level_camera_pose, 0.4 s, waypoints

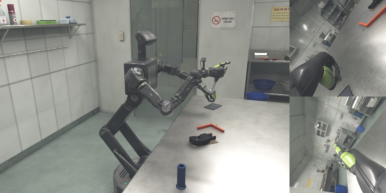R 517 295 1628, 53 -24 81, 84 22 -49, 0, tips 66 95 80, 22 47 77, 5 45 76, -12 44 75, -29 47 75. L 555 666 1932, 36 93 -12, -51 30 81, 0, tips 18 -41 106, 19 -53 107, 7 -45 62, -10 -43 56, -22 -41 51. Base. Camera 749, -1 30 95, 100 2 0
R629574657553476581584522451000t500500500i500500500m500500500r500500500l500500500 L639666733536593488449530581000t500500500i500500500m500500500r500500500l500500500 B500500500

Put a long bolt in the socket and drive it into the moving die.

R629574657553477581584523451000t498501500i500500497m500501497r500501497l500500498 L635660721546586478477536591000t502488494i503513491l501500501
